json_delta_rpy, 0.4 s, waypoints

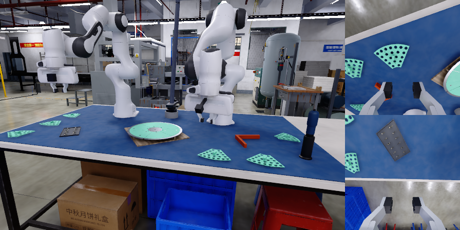R 574 -440 255, 0 0 -100, -3 100 0, 34. L 598 292 159, -1 0 -100, -30 -95 0, 34. Camera 1406 326 380, -95 -21 -24, -22 97 1

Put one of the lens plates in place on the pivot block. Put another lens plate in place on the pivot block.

{"right": {"position": {"x": 3.1, "y": -126.6, "z": -77.4}, "rotation": {"roll": -0.2, "pitch": -0.4, "yaw": 0.9}}, "left": {"position": {"x": -6.5, "y": 35.2, "z": -82.4}, "rotation": {"roll": -0.1, "pitch": 0.1, "yaw": -6.0}}}
